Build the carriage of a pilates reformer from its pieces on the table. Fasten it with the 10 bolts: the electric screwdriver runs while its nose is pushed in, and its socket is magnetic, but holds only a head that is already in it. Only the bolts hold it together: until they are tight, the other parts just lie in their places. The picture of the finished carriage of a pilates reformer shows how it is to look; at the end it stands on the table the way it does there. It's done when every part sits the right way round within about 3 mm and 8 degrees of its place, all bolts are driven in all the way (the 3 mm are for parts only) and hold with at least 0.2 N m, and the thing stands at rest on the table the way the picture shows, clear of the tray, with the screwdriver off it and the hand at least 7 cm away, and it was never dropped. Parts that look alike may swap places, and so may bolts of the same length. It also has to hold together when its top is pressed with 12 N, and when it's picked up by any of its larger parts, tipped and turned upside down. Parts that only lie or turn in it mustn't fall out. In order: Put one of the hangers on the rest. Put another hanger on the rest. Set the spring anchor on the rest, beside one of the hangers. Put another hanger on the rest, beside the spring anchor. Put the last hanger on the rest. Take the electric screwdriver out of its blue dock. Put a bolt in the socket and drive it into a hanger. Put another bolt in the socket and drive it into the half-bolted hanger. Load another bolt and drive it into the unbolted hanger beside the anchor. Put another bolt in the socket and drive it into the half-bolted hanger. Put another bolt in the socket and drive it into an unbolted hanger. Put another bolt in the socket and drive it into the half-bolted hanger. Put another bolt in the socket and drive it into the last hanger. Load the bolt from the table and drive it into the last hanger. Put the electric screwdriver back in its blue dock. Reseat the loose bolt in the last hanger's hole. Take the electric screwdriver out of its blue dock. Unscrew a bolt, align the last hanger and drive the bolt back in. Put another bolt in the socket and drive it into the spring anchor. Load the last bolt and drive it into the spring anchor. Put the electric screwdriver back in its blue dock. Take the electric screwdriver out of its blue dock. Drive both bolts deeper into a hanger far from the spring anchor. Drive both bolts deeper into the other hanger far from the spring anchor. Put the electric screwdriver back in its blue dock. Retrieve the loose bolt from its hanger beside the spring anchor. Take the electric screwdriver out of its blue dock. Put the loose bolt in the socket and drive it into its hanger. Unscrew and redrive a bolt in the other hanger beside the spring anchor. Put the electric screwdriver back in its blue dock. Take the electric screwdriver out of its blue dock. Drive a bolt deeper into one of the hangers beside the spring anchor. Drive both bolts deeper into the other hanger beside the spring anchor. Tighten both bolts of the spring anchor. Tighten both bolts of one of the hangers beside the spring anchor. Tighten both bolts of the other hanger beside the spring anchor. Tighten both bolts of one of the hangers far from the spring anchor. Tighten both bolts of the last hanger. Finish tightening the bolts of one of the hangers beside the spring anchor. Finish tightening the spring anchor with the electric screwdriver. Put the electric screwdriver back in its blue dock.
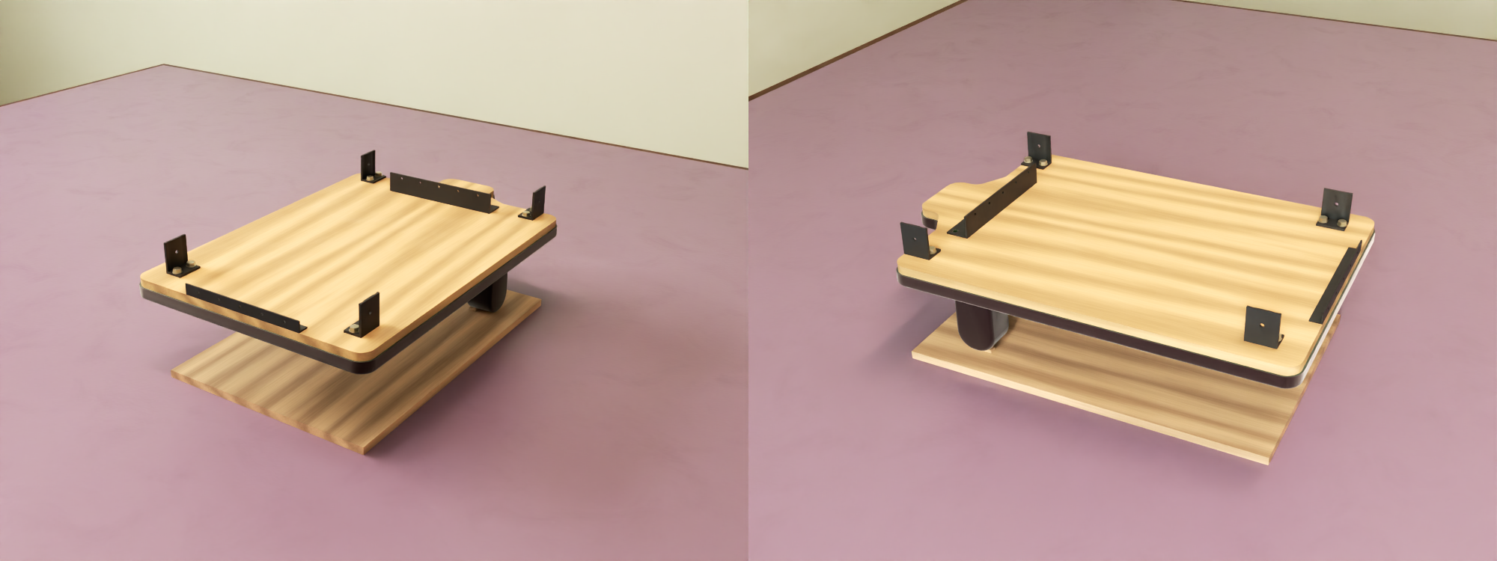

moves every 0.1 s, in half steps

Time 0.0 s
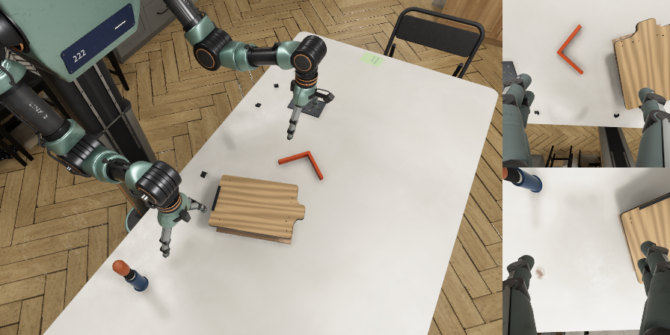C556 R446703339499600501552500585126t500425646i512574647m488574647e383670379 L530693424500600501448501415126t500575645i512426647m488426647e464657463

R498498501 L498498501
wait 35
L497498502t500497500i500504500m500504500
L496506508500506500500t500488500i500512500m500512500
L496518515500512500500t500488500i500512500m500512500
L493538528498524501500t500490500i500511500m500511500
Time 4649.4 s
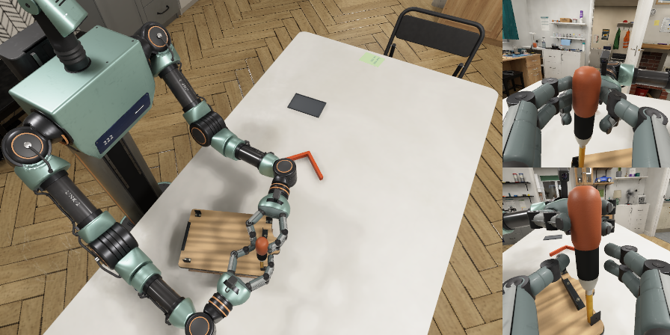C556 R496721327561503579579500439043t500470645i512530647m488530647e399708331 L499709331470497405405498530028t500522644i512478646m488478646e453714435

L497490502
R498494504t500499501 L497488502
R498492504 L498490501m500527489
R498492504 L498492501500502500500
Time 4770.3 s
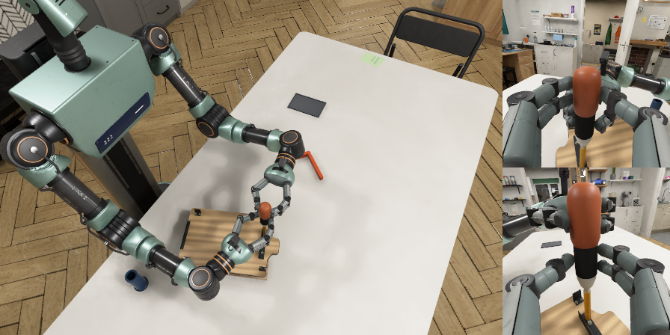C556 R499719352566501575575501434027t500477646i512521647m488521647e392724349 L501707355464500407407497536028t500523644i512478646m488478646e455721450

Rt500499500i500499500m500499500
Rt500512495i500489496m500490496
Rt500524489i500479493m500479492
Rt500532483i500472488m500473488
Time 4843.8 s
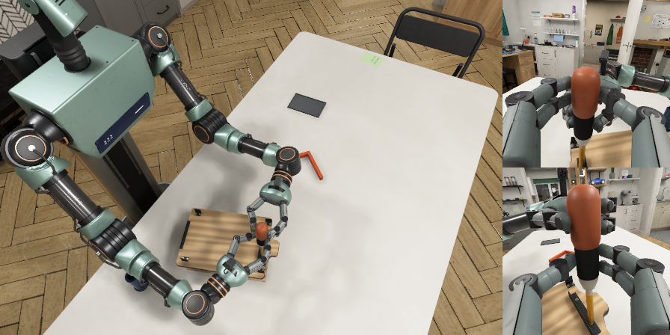C556 R496720337566502575575502434023t500481644i512521646m488521646e392718339 L498708340465500406406498535028t500521645i512477646m488477646e454716440

hold
R498500501 L500498503
L498500504
R497502502 L497500502
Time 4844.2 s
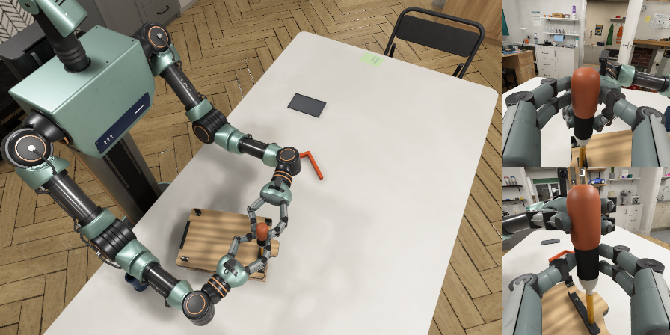C556 R496720337566502575575502434023t500481644i512521646m488521646e392718339 L499708340465500406406498535028t500522645i512477646m488477646e454716440

R497502502 L497500502
R497502502 L497502502
R500502503
R500506503 L500504503
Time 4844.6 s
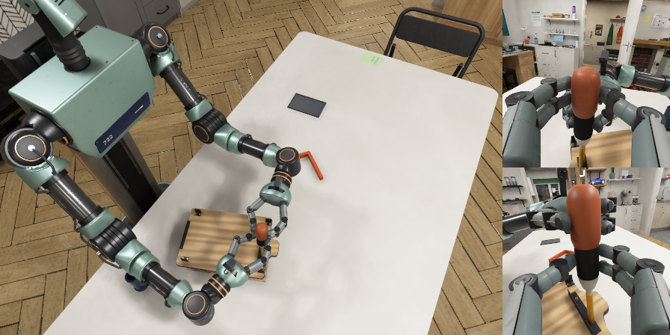C556 R496721337566502575575502434023t500481644i512521646m488521646e392718339 L498709340465500406406498535028t500521645i512477646m488477646e454716440

R498508501 L500508503t500470486
R498512501 L500510503
R498512501 L498512501
hold
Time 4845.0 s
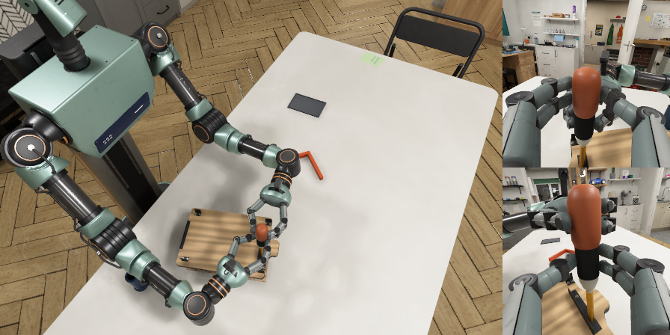C556 R496722338565501576576502435023t500482644i512521647m488521646e393718339 L498710340465500406406498535028t500523646i512478646m488478646e454716440

R501502502t500529485i500471487m500472488 L498502501t500468485i500527489
R503496500 L500496503t500468484
R503492500 L500492503
R500492500m500473488 L498492501
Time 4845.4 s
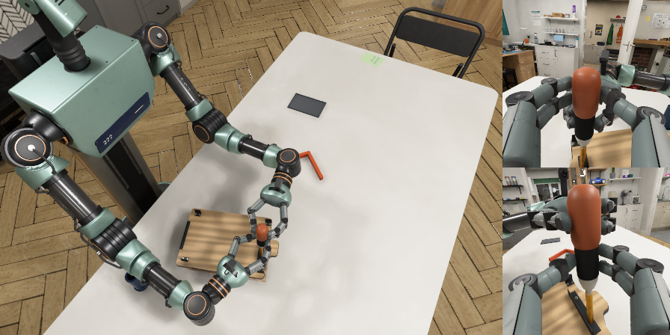C556 R496722338565502576576502435022t500481644i512521647m488521646e393718339 L499710340465500406406498535028t500522645i512478646m488478646e454716440

Ri500472487
R498494501 L497494502
hold
hold
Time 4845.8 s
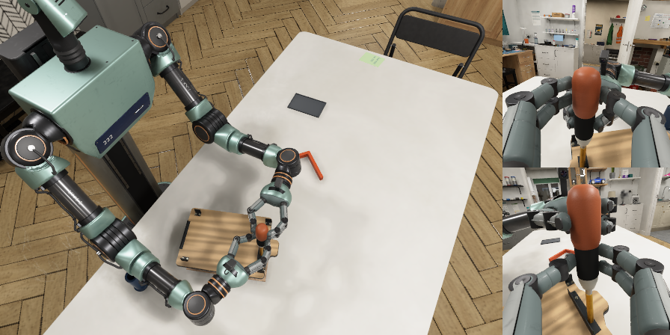C556 R496721338566502576575502434022t500481644i512521647m488521646e393718339 L499709340465500406407498535028t500522645i512478646m488478646e454716440

hold
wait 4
R500498500500498500500t500516494i500485495m500486495 L497498502500498500500
R500498500500492500500t500501500i500499500m500499500 L497498502500490500500
R500496500500490500500t500499500i500501500m500501500 L497496502500488500500
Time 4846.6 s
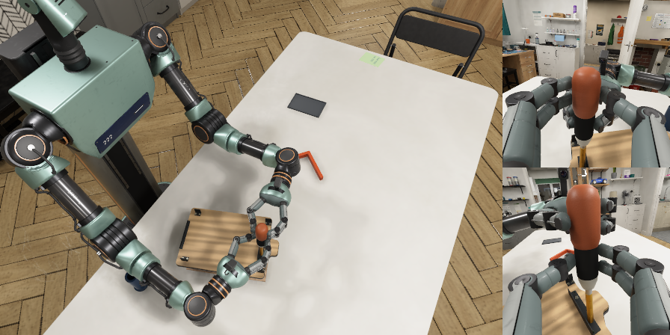C556 R496721337564502577577502436024t500480645i512521647m488521646e394717338 L498709340467500406406498533028t500522645i512478646m488478646e453717440

R500496503500492500500t500498500i500503500m500503500
R500496503t500497500i500504500m500504500
R500494503t500492500i500508500m500508500 L500494503
Rt500491500m500506500 Lt500468484
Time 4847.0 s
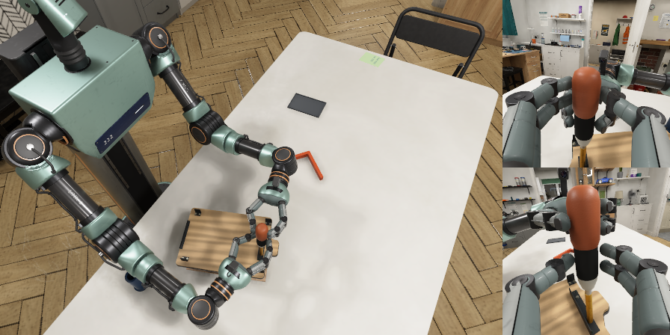C556 R496721337561502579579502439033t500476645i512526647m488526647e396715337 L498709340470500405405498530028t500522645i512478646m488478646e451719441

R497494502 L498492504
R497494502 L497492502
R497494502 L497490502
R497492502 L497488502
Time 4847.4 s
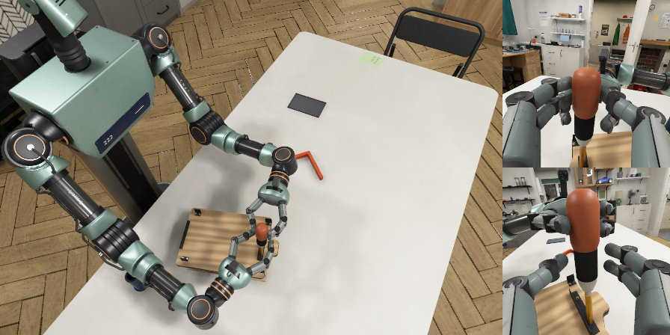C556 R496720337561502579579502439044t500469645i512530647m488529647e396715337 L498709340470500405405498530028t500522645i512478646m488478646e451719441

R497492502 L497488502
R497492502500502500500 L497488502
R498492504500506500500 L498488504499504498500
R498492504500508500500 L500488503499508498500m500527489
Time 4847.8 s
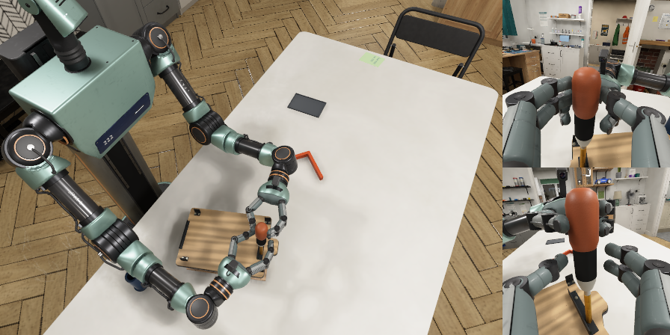C556 R496719337562502578578502438044t500469645i512530647m488530647e395716338 L498708340469500405405498531028t500522645i512478646m488478646e451719441

R498492504500508500500 L501488502500508500500
R497492502500506500500 L501494502500506500500
R497496502500504500500 L500496503500504500500
hold
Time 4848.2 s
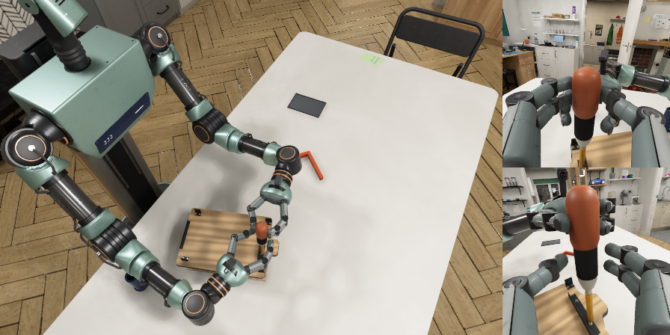C556 R496718337566502575575502434044t500469645i512530647m488530647e392718339 L499706340464500407407498536028t500522645i512478646m488478646e454716440

hold
L497498502
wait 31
Li500527490
hold
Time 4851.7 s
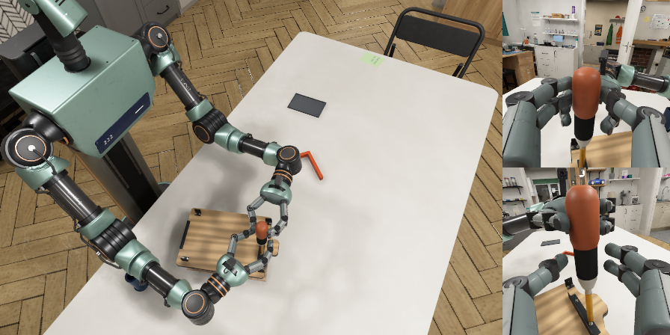C556 R496718337566502575575502434044t500469645i512530647m488530647e392718339 L498706340464500407407498536028t500522645i512478646m488478646e454716440

Lt500467483
Li500527489
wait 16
R500498510 L499496508
R502498516499502498500 L500496517
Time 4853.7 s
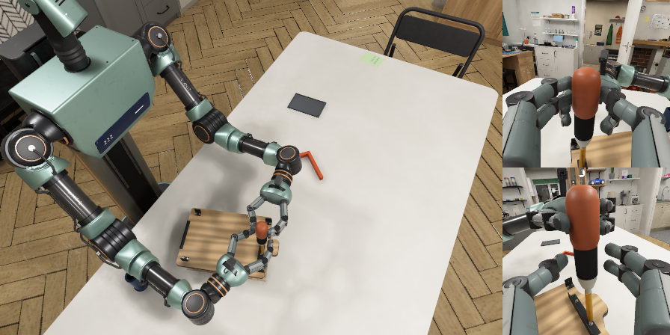C556 R496718338566502575575502434044t500469645i512530647m488530647e392718339 L499706340464500407407498536028t500522645i512478646m488478646e454716440

R505498526 L502496526
R505500534 L505496534
R503498538498500501500 L505498536
R503498538 L503498535
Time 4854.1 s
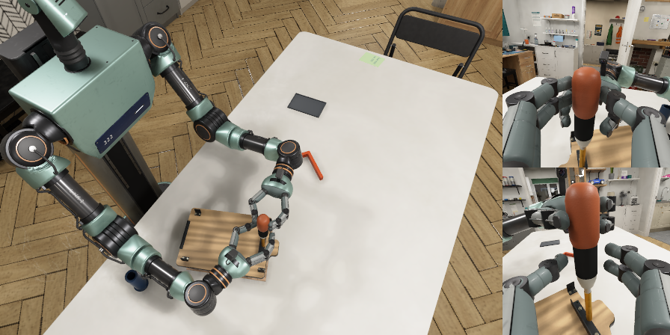C556 R498719343566502575575502434044t500469645i512530647m488530647e392721343 L500706346464500407407498536028t500522645i512478646m488478646e454718444

R503498538 L503498535
R503500535t500503501i500495500m500496500 L505498534
R503498528t500504501i500494500m500495500 L504498529
R501498522t500504501m500495500 L503496520
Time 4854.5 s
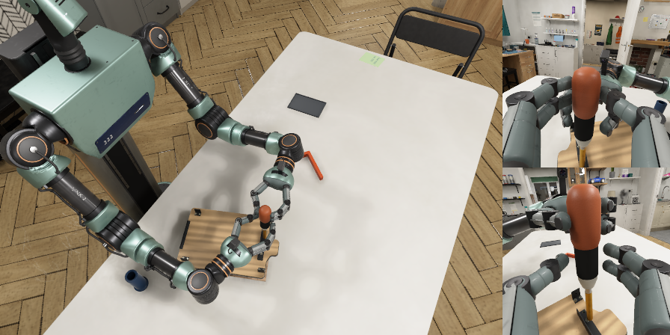C556 R499719350567503575575502433039t500471646i512527647m488527647e392723348 L501707353464500407407498535028t500522645i512478646m488478646e455720448

R498500511t500505500i500494500m500495500 L498496511
Rt500506500i500494500m500495500
Rt500506500i500494500m500495500
Rt500506500i500494500m500495500
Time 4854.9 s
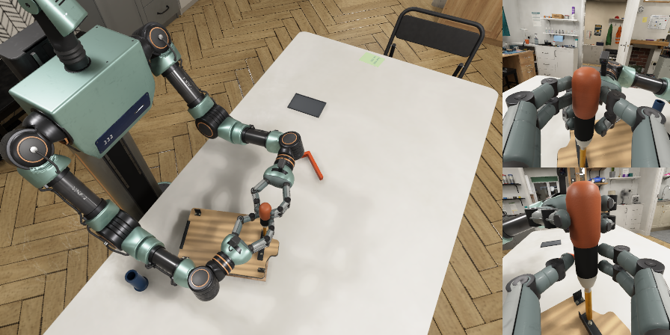C556 R499719351567503575575502433028t500477646i512522647m488522647e392723349 L501707354464500407407498536028t500522645i512478646m488478646e455721449

Rt500503500i500499500m500499500 L498498501
Rt500513495i500489496m500490497
Rt500525488i500479491m500480492
Rt500534481i500471487m500473488
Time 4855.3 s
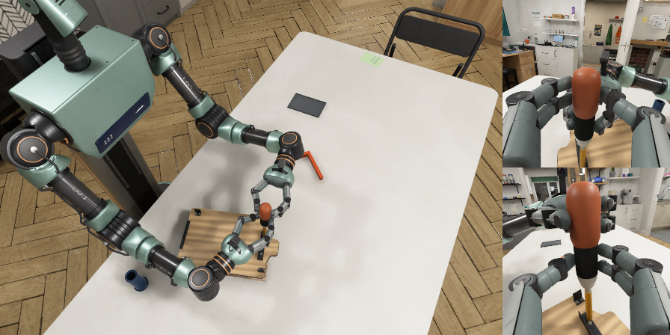C556 R499719351567503575575502433024t500480645i512520647m488520647e392723349 L501707354464500407407498536028t500522645i512478646m488478646e455721449

Rt500532482
Rt500532482i500471487m500473488
hold
hold
hold
hold
hold
Rt500532483
hold
hold
Lm500526489
hold
hold
hold
hold
hold
hold
hold
hold
Rt500531483
hold
hold
hold
hold
hold
hold
hold
Lm500526490
hold
hold
hold
hold
Rm500472488
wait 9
Rt500531484
hold
hold
hold
hold
hold
hold
hold
R496498501 L497498500
hold
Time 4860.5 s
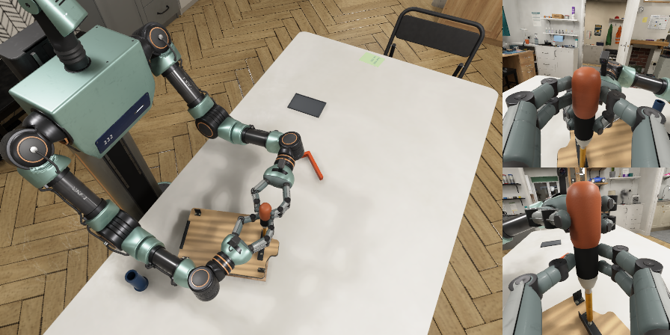C556 R499719351567503575575502433023t500481645i512520647m488520646e392723349 L501707354464500407407498536028t500522645i512478646m488478646e455721449

R496500501 L497500502
R496500501 L497500502
R497502502 L497502502
R497502502 L498502501
